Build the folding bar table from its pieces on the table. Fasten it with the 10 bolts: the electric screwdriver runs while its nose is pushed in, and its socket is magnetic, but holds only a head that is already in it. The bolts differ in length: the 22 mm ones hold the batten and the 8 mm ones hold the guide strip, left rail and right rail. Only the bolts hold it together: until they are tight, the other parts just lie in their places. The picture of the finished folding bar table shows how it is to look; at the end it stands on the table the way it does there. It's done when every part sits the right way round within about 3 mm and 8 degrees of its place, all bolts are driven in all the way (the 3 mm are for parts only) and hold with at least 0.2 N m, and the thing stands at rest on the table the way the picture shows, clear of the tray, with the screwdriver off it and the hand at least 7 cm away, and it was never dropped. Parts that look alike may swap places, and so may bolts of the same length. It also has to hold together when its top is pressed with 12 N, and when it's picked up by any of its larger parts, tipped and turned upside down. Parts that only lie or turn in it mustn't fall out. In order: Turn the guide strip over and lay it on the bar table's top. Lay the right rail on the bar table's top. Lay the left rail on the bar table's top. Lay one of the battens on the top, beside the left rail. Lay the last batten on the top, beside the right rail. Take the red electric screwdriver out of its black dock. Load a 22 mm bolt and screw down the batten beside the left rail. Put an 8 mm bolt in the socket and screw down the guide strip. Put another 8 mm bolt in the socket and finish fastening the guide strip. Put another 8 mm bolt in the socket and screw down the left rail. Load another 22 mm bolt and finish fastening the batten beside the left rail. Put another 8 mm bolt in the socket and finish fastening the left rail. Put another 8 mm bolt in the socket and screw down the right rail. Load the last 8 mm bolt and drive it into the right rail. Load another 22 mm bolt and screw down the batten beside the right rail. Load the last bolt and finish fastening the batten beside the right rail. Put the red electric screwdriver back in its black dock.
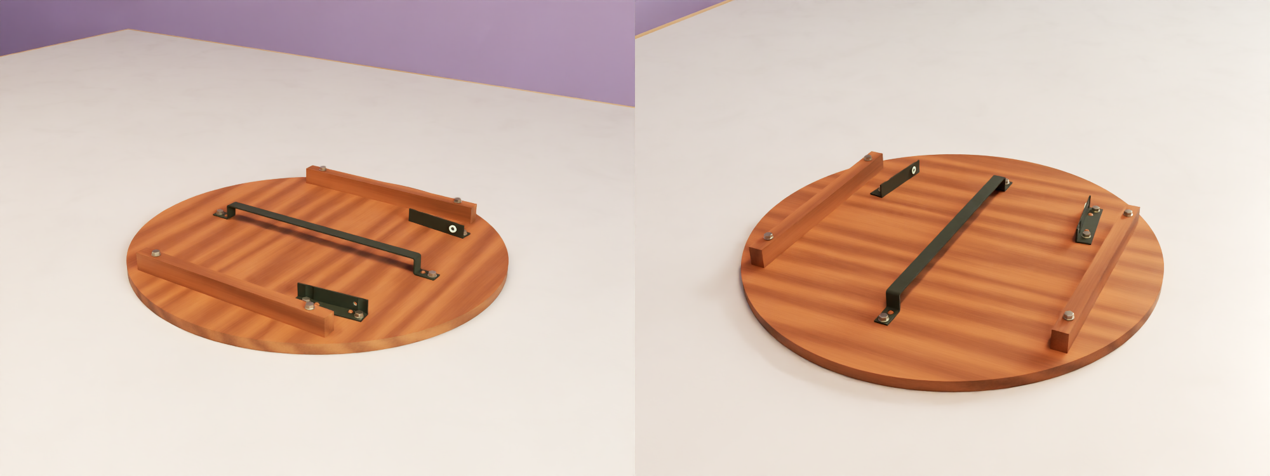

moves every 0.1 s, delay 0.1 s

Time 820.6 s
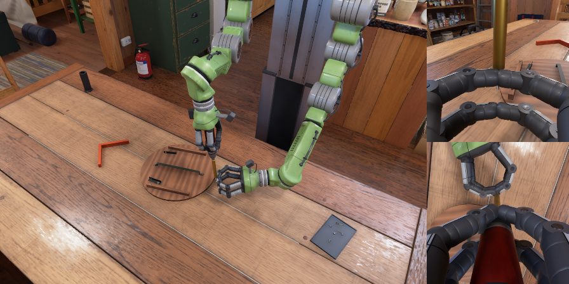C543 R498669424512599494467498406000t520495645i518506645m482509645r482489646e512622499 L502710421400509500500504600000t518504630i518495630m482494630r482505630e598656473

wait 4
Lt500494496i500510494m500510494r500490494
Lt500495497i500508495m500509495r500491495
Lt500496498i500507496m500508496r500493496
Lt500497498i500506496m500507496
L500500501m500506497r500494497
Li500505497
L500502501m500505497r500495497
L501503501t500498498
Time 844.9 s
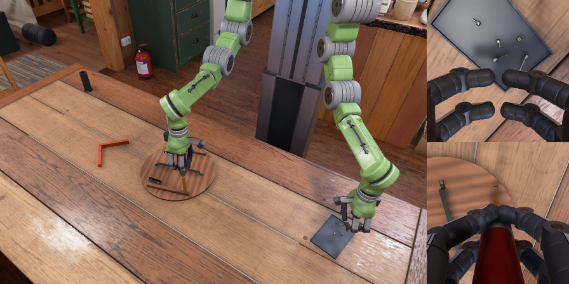C543 R473697429500600498467498406000t520495645i518506645m482508645r482489646e505634499 L612721386498600501502499600005t518511631i518489631m482490631r482511630e607646462

R500504502
hold
R501503502501500500500
R501503502
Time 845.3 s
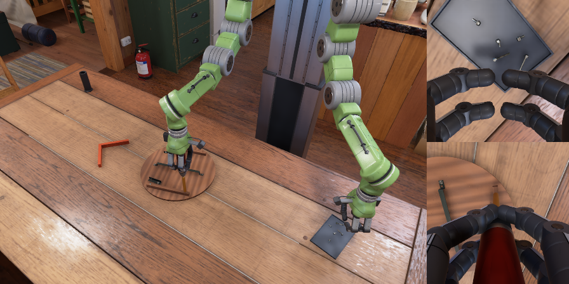C543 R473697429500600498467498406000t520495645i518506645m482508645r482489646e504634499 L612721386498600501502499600005t518511631i518489631m482490631r482511630e607646462

hold
hold
hold
hold
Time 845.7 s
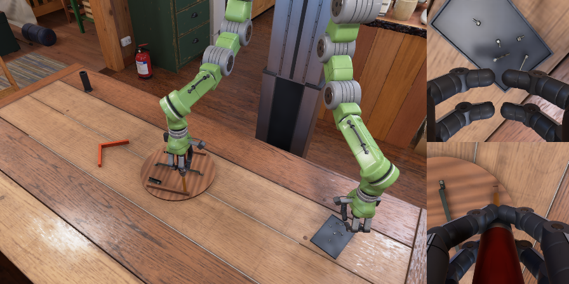C543 R473697429500600498467499406000t520495645i518506645m482508645r482489646e504634499 L612721386498600501502499600005t518511631i518489631m482490631r482511630e607646462

hold
hold
hold
hold
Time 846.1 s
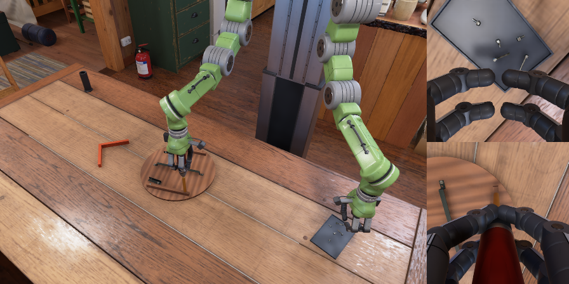C543 R473697429500600498467499406000t520495645i518506645m482508645r482489646e504634499 L612721386498600501502499600005t518511631i518489631m482490631r482511630e607646462

R500504502
hold
hold
hold
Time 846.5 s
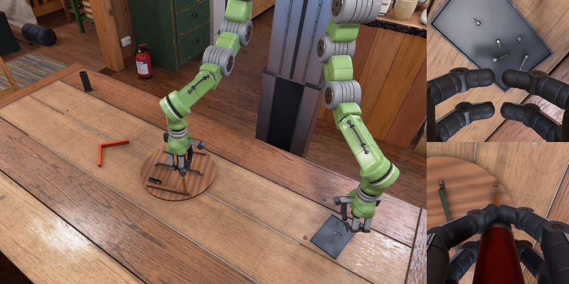C543 R473697429500600498467498406000t520495645i518506645m482508645r482489646e504634499 L612721386498600501502499600005t518511631i518489631m482490631r482511630e607646462

hold
hold
hold
hold
